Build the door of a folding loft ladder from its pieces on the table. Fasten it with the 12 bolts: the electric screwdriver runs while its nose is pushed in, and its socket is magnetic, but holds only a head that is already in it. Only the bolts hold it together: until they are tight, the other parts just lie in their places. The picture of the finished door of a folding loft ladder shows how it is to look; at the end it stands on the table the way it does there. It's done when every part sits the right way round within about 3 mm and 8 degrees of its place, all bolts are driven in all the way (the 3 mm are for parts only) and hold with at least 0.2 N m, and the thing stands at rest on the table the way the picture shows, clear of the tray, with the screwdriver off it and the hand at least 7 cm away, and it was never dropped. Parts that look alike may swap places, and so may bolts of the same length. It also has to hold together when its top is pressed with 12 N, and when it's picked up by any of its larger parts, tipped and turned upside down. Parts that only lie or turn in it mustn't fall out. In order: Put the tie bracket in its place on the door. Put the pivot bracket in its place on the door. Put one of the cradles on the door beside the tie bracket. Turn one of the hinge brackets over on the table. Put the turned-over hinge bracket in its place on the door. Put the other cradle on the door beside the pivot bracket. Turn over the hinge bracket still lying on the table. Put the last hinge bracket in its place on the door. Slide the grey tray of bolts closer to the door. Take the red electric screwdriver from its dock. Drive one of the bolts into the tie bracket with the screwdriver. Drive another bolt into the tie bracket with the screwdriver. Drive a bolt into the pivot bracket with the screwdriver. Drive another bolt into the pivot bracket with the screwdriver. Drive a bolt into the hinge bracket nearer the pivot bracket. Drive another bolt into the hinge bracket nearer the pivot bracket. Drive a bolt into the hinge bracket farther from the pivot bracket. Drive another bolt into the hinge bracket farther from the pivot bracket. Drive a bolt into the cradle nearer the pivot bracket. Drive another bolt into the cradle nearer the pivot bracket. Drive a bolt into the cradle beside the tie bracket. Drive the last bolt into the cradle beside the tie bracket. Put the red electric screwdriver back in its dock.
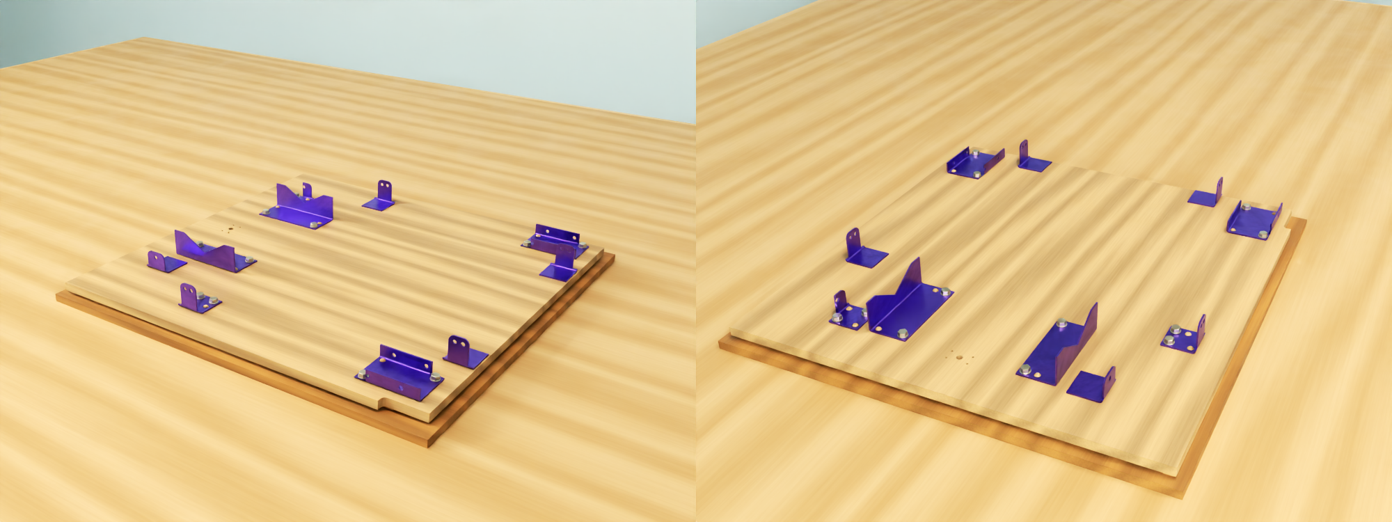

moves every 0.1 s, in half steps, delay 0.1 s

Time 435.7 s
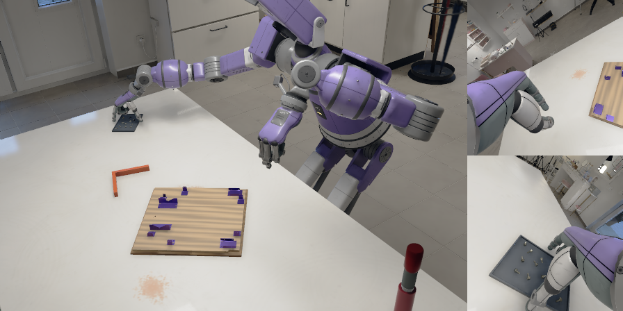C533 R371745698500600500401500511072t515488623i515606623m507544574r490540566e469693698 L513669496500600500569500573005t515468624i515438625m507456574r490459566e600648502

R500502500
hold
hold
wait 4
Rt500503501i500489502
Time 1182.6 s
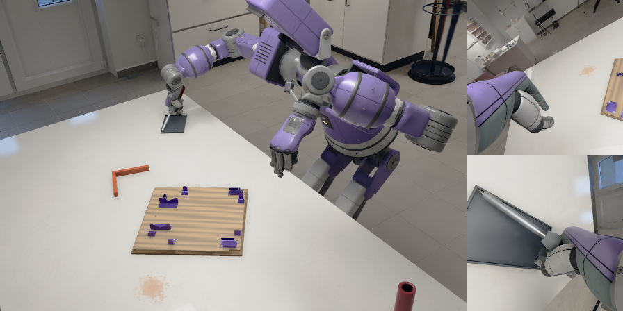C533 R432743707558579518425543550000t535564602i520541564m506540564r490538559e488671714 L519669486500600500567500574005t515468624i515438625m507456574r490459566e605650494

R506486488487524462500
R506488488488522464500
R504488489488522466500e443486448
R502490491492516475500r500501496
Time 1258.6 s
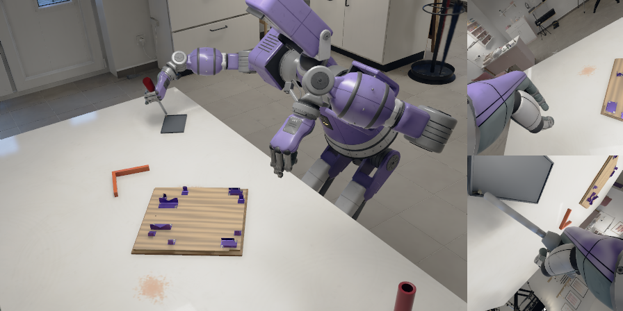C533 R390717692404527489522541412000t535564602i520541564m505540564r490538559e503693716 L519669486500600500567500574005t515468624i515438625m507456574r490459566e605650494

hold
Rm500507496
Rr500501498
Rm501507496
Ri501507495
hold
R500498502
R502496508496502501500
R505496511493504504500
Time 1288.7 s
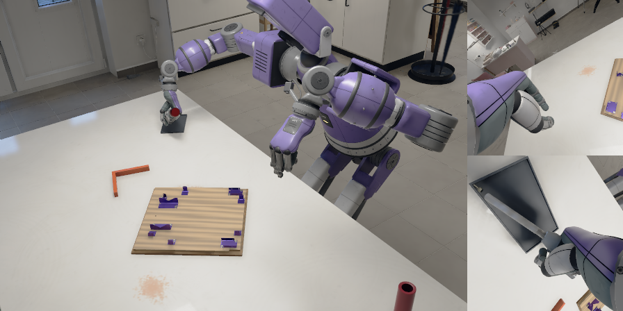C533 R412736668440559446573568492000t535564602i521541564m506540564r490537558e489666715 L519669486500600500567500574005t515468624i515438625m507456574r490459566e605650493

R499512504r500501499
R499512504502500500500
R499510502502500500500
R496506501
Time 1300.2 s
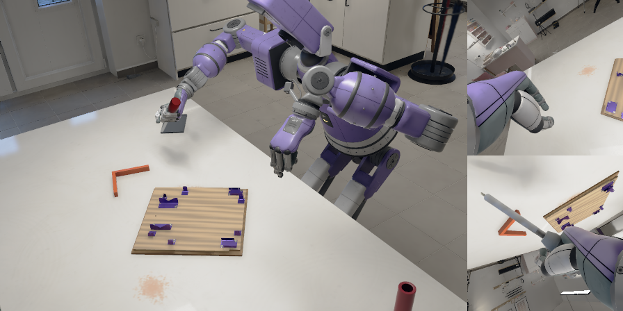C533 R416699618412493453533563429000t535564602i521541564m506540564r490538558e490663715 L519669486500600500567500574005t515468624i515438625m507456574r490459566e605650493

R506486384480480478500i500507494
R505488388480480478500m499506498
R503490390483480479500r500501498
R499492389483480479500
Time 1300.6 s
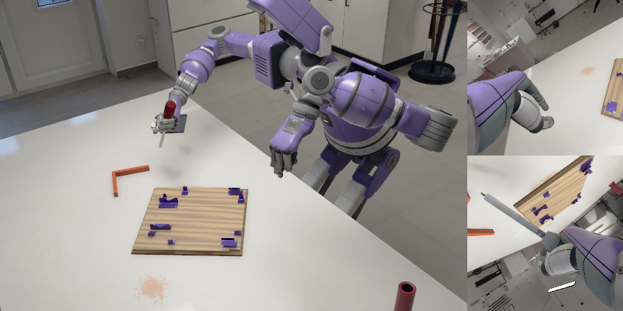C533 R417696594419498442551546427000t535564602i520541564m506540564r490538558e474664703 L519669486500600500567500574005t515468624i515438625m507456574r490459566e605650493

R498496384485480479500e429460399
R496502386486480476500m500505497
R494504386486480476500
R495512388486482476500
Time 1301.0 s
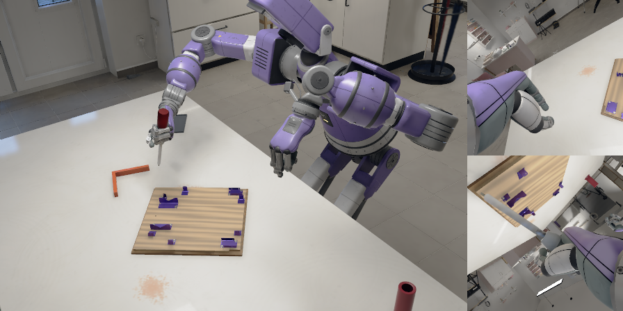C533 R416696570428501431567529431000t535564602i520541564m505540564r490538559e460657683 L519669486500600500567501574005t515468624i515438625m507456574r490459566e605649493

R492518395489484480500
R492524403489484480500
R492528422492488483500
R495530444495492487500
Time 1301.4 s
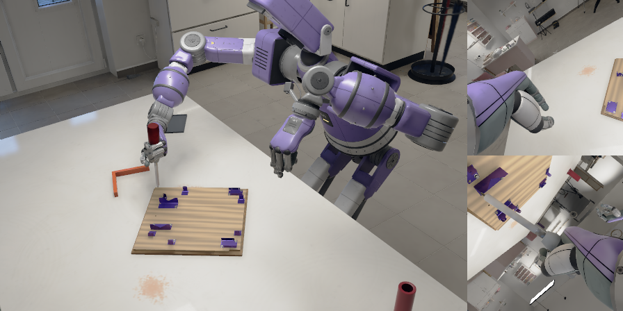C533 R415699547438505422578512439000t535564602i520541564m505540564r490538559e453656658 L519669486500600500567500574005t515468624i515438625m507456574r490459566e605649493

R496530466498494492500i501506494
R498530482499496494500
R499520494
R500510498r499501498
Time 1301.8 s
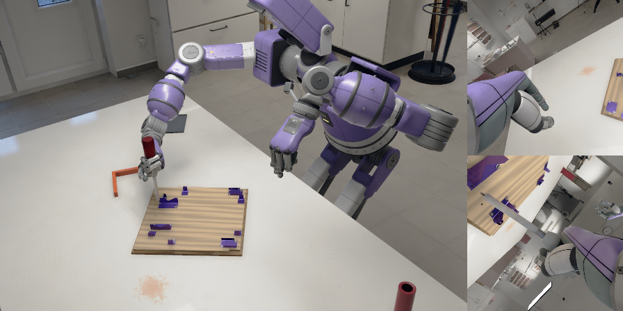C533 R414706538442506418582505443000t535564602i520541564m505540564r490538559e452661646 L519669486500600500567500574005t515468624i515438625m507456574r490459566e605649493

hold
Rm501505497
R500500502502500500500
Rr500501498
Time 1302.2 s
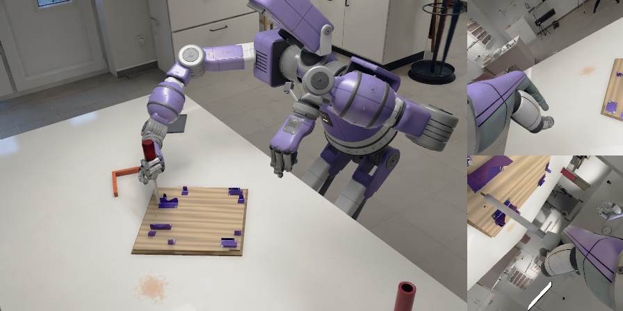C533 R414707537442506418582504443000t535564602i520541564m506540564r490538558e452662646 L519669486500600500567500574005t515468624i515438625m507456574r490459566e605649493

hold
hold
hold
Rm499505498
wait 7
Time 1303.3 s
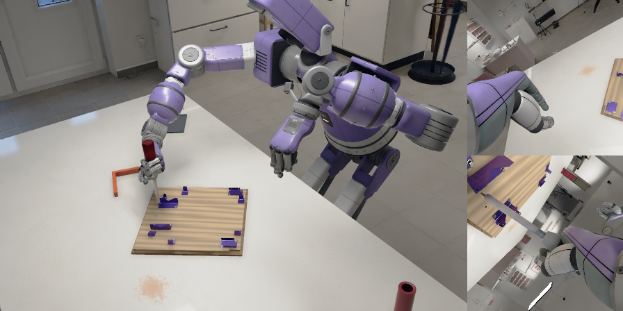C533 R414707538442506419582505443000t535564602i520541564m505540564r490538558e452662646 L519669486500600500567500574005t515468624i515438625m507456574r490459566e605649493

hold
hold
Rr500502498
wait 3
Ri501507494m501505497
hold
Rr500501498
hold
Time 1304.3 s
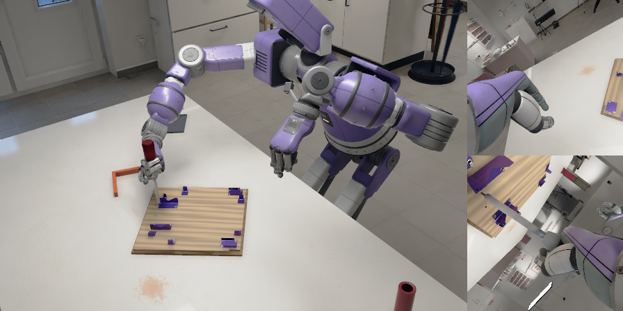C533 R414707538442506418582505443000t535564602i521541564m506540564r490538558e452662646 L519669486500600500567500574005t515468624i515438625m507456574r490459566e605649493

hold
R502502500
R503504497m499506498
R503508497502500500500
R501508498
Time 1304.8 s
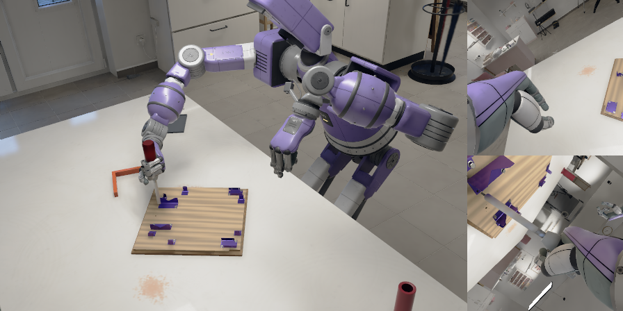C533 R415708537442506418582505443000t535564602i521541564m506540564r490538558e452662646 L519669486500600500567500574005t515468624i515438625m507456574r490459566e605649493

R502506500
R500504500
R500502500
R500504500
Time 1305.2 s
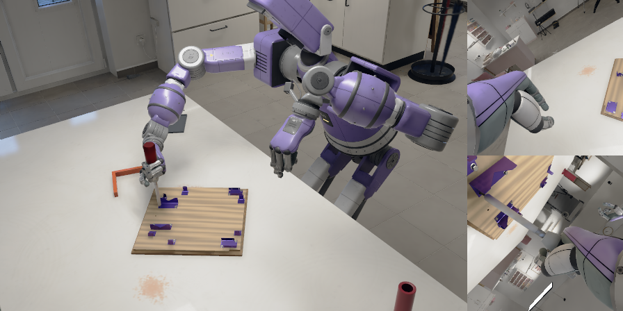C533 R415709537442506419582505443000t535564602i521541564m505540564r490538558e452663645 L519669486500600500567500574005t515468624i515438625m507456574r490459566e605649493

R500504500i500507494
R500504502
hold
Rm500505497
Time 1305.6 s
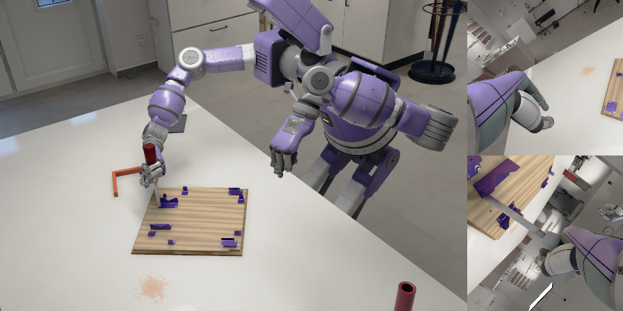C533 R415710537442507418582505443000t535564602i520541564m505540564r490538558e452664645 L519669486500600500567500574005t515468624i515438625m507456574r490459566e605649493

hold
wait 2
Rr500502498
hold
hold
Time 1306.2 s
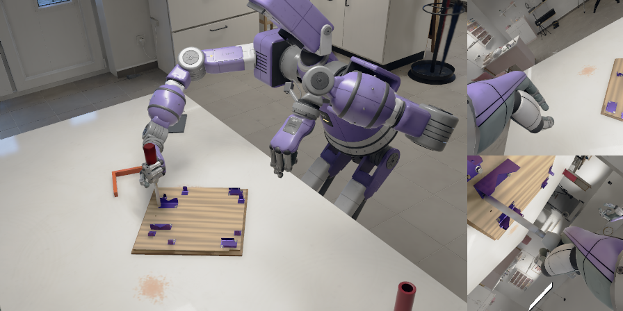C533 R415710537442506419582505443000t535564602i520541564m505540564r490538558e452664645 L519669486500600500567500574005t515468624i515438625m507456574r490459566e605649493

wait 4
R500504500i501507495
R500514500
R502522500m501505497r499501498
R502524500
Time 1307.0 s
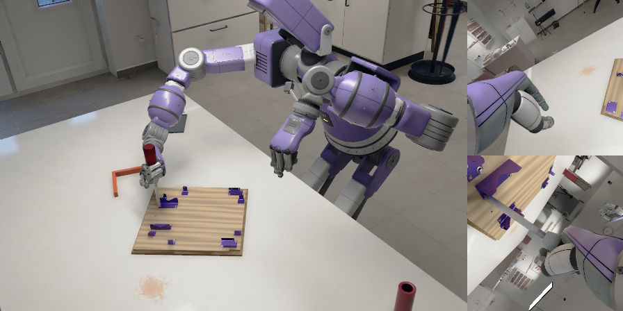C533 R415711537442506419582505443000t535564602i520541564m505540564r490538559e452664645 L519669486500600500567500574005t515468624i515438625m507456574r490459566e605649493

hold
R500516502
hold
hold
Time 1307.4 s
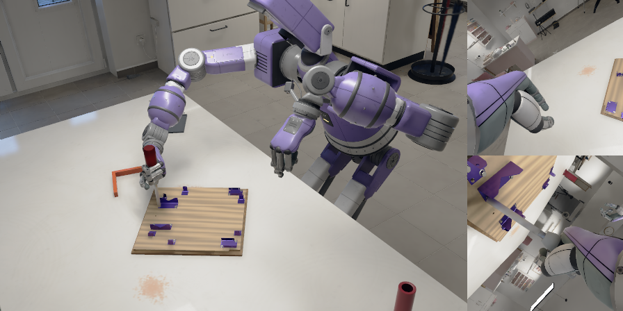C533 R415712537443508419582505443000t535564602i520541564m506540564r490538559e452665644 L519669486500600500567500574005t515468624i515438625m507456574r490459566e605649493

Rr500501498
hold
Rm500506498
Ri501506494r501501498
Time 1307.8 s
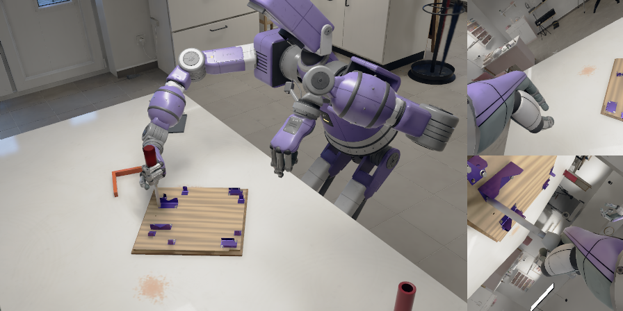C533 R414712537443508418582505443000t535564602i520541564m506540564r490538559e452665644 L519669486500600500567500574005t515468624i515438625m507456574r490459566e605649493

hold
hold
Rm499505497
hold
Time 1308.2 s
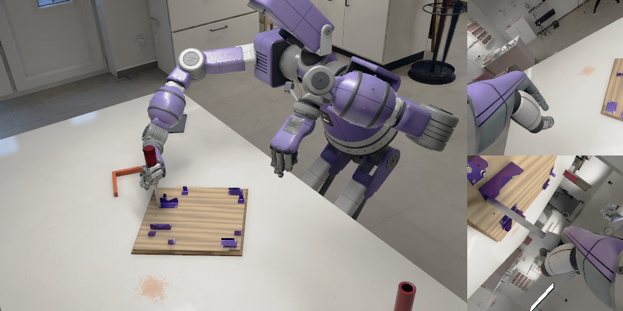C533 R415712537443508418582505443000t535564602i521541564m506540564r490538559e452665644 L519669486500600500567500574005t515468624i515438625m507456574r490459566e605649493

R502514501
hold
R500514502
hold
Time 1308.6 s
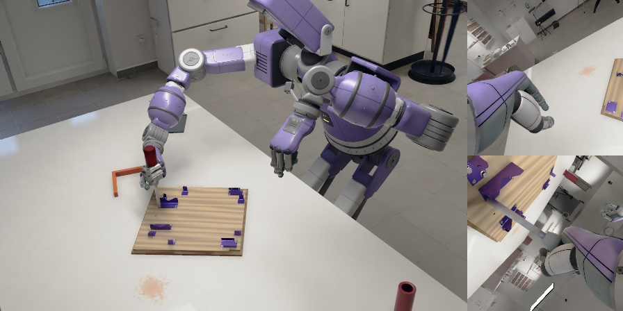C533 R415712537443508418582505443000t535564602i521541564m505540564r490538559e452665644 L519669486500600500567500574005t515468624i515438625m507456574r490459566e605649493

Rr499501498
R502514501m501505497
R500516502
hold
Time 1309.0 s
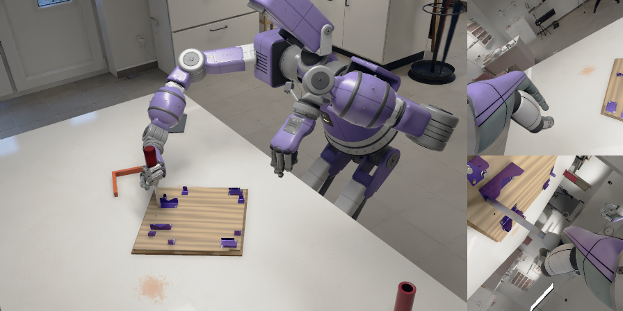C533 R415712537443508418582505443000t535564602i521541564m505540564r490538558e452665644 L519669486500600500567500574005t515468624i515438625m507456574r490459566e605649493

hold
R502514501
hold
R500514502
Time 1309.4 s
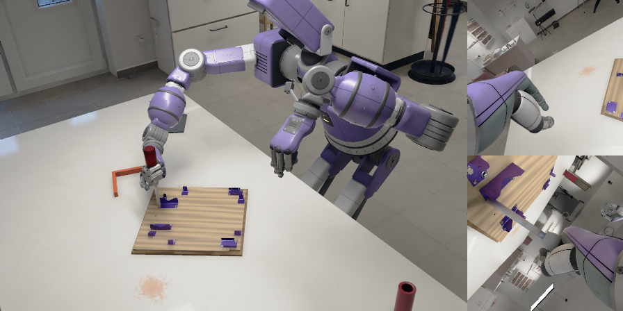C533 R415713537443508418582505443000t535564602i521541564m506540564r490538558e452665644 L519669486500600500567500574005t515468624i515438625m507456574r490459566e605649493

Rr501501498
Rm500505497
R502516501
Ri501507494
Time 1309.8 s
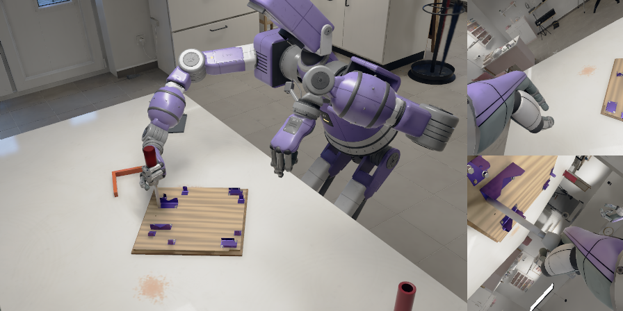C533 R415713537443507418582505443000t535564602i521541564m506540564r490537558e452665644 L519669486500600500567500574005t515468624i515438625m507456574r490459566e605649493

hold
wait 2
Re501528512
Rr499502498
hold
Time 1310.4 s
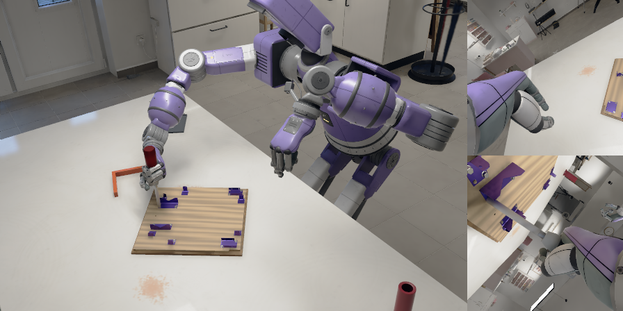C533 R415713537443508418582505443000t535564602i521541564m505540564r490537558e452666644 L519669486499600500567500574005t515468624i515438625m507456574r490459566e605649493

Rm500506497
hold
hold
Ri501507495r500502498
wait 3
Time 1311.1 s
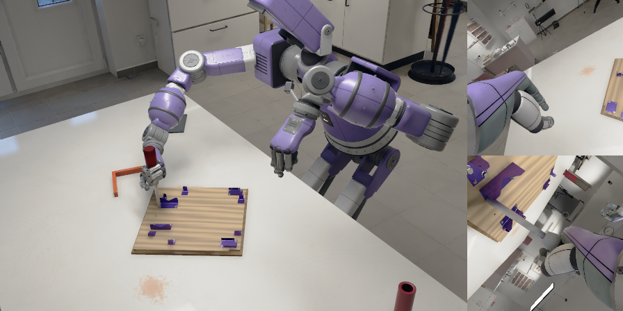C533 R415713537442508419582505443000t535564602i521541564m505540564r490538559e452667645 L519669486499600500567500574005t515468624i515438625m507456574r490459566e605649493

hold
hold
hold
Rr501502498
hold
hold
hold
hold
hold
Rr499502497
hold
hold
hold
hold
Ri500507494
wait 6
Ri501507495
Rr501501498
hold
Ri502507494
hold
hold
Rr500502498
hold
hold
hold
Rr499502498
hold
Ri500507495
hold
hold
hold
Ri501507494
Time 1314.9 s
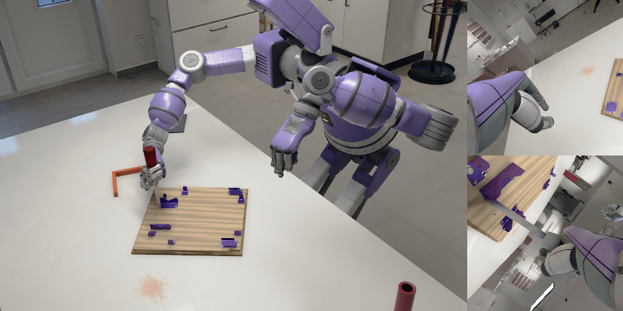C533 R415713537442508419582505443000t535564602i520541564m505540564r490538559e452667645 L519669486499600500567500574005t515468624i515438625m507456574r490459566e605649493

hold
hold
hold
hold
hold
Rr501502497
Rm501506496
hold
hold
hold
hold
Rm500507497
Rr499502498
hold
Ri502507494
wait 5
Ri500507495
hold
Rm499507496
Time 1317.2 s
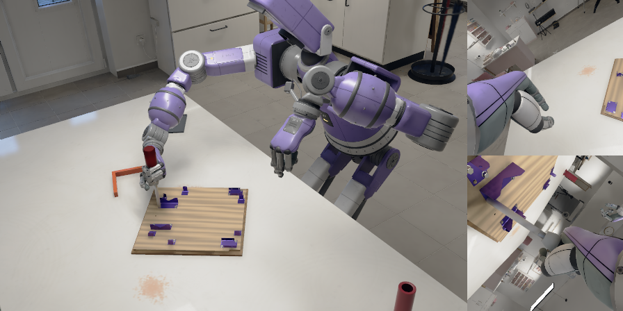C533 R415713537443508419582505443000t535564602i521541564m506540564r490538558e452667645 L519669486500600500567500574005t515468624i515438625m507456574r490459566e605649493

hold
hold
R500494502i501507494
R500450500r501502498
R500420500m501506496
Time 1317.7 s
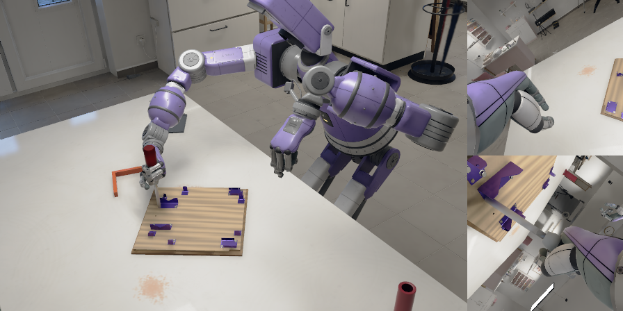C533 R414711537442508419582505443000t535564602i520541564m505540564r490538558e452667645 L519669486500600500567500574005t515468624i515438625m507456574r490459566e605649493

R500414500499500502500
R503428503
R500410502
R500404500r499501497
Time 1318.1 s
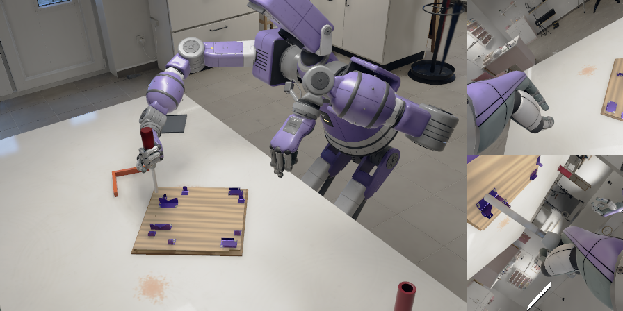C533 R415694537442506419582506443000t535564602i520541564m506540564r491538559e452657649 L519669486500600500567500574005t515468624i515438625m507456574r490459566e605649493

R500418500
R500448500
R498476500
Rm500507497r500502498
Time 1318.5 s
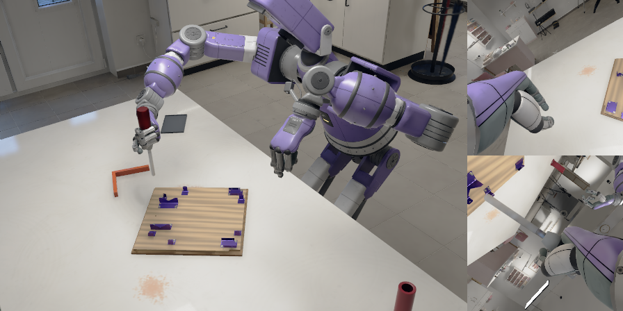C533 R414680537442506419582506443000t535564602i520541564m506540564r490537558e453647652 L519669486500600500567500574005t515468624i515438625m507456574r490459566e605649493

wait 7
Rm499506496
hold
hold
hold
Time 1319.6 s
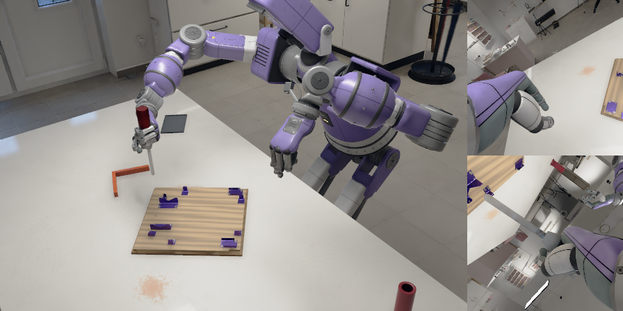C533 R414679537442506419582506443000t535564602i520541564m505540564r490538558e454646651 L519669486500600500567500574005t515468624i515438625m507456574r490459566e605649493

hold
hold
Rm500507497
hold
hold
hold
Rm501506496
hold
hold
Rr499502498
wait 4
Rr500502497
hold
Rm499507497
hold
hold
hold
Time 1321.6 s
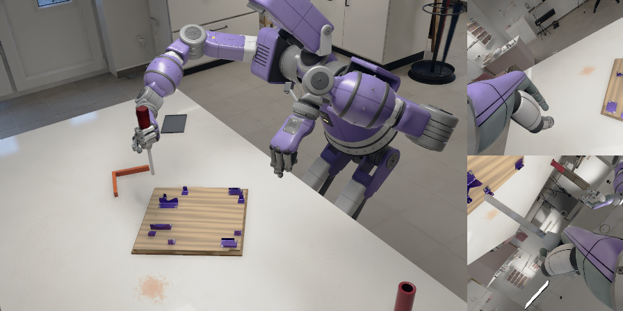C533 R414679537442506419582506443000t535564602i520541564m505540564r490538558e454646651 L519669486500600500567500574005t515468624i515438625m507456574r490459566e605649493

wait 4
Rm501506496
hold
R502498508
R503494522
R504488542500498498500
R504482561500496498500e509490555
R511480575502494500500
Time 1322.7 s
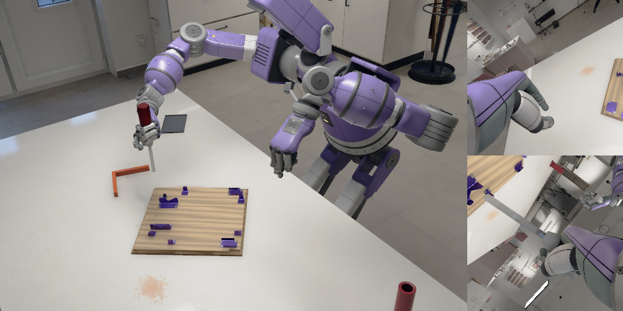C533 R415678542443506418582505443000t535564602i520541564m506540564r490538558e454645656 L519669486500600500567500574005t515468624i515438625m507456574r490459566e605649493

R521482590502492500500e520494586
R531484598500490498500r500503498
R541486607500488498500e537508606
R558490608502488500500m499507496
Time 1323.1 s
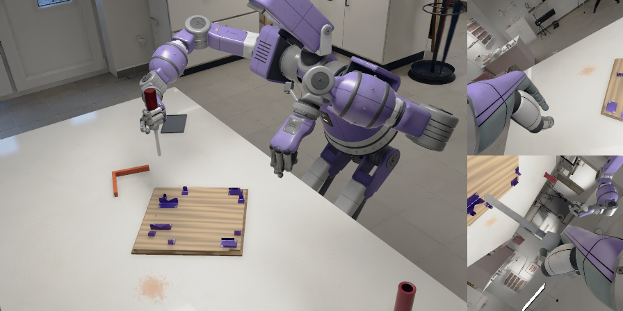C533 R419675560447506416585505447000t535564602i520541564m506540564r490538558e458644673 L519669486499600500567500574005t515468624i515438625m507456574r490459566e605649493

R571494605502486500500e556524608
R586500595501484498500
R598504586501482498500
R605506570501482498500
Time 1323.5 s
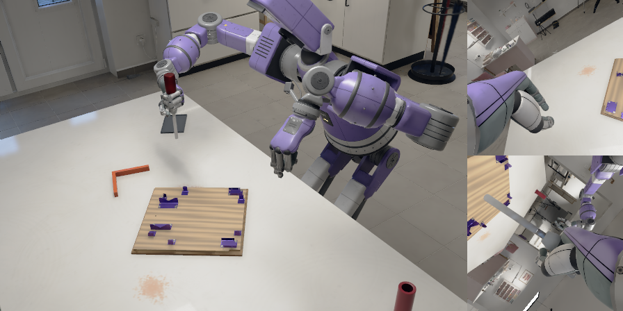C533 R433674581454506411589505455000t535564602i520541564m505540564r490538559e469649696 L519669486500600500567500574005t515468624i515438625m507456574r490459566e606649493

R605508554501482498500
R594508536501484498500
R588506525502484500500e545572533
R573504516502486500500r500502497
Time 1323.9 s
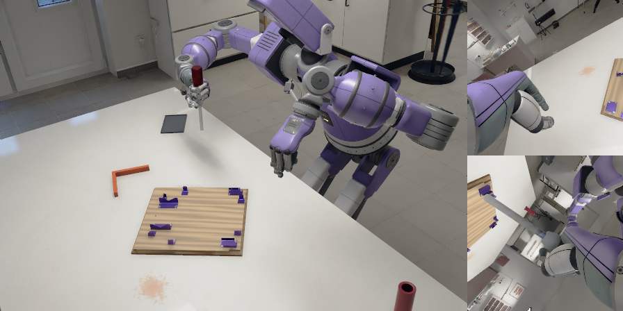C533 R454675593465505407594505465000t535564602i520541564m505540564r490538559e482662710 L519669486500600500567500574005t515468624i515438625m507456574r490459566e606649493

R562502510502490500500m501506497e527554512
R546500506501492498500
R529500501e511526502
hold
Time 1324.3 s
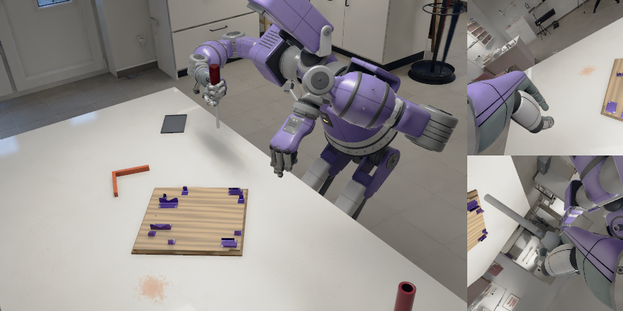C533 R468675595472505404596505472000t535564602i520541564m506540564r490538558e489674714 L519669486500600500567500574005t515468624i515438625m507456574r490459566e605650493

R502498500500498500500
hold
R500498500r499502498
hold
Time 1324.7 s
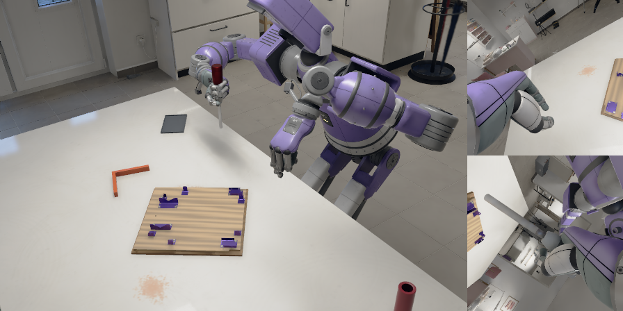C533 R469676595473505404596505473000t535564602i520541564m506540564r490538558e489676714 L519669486500600500567500574005t515468624i515438625m507456574r490459566e605649493

R500498500502500500500
Rm499506496 B500501500
R500500500 B500503500
B500505500
B499507500
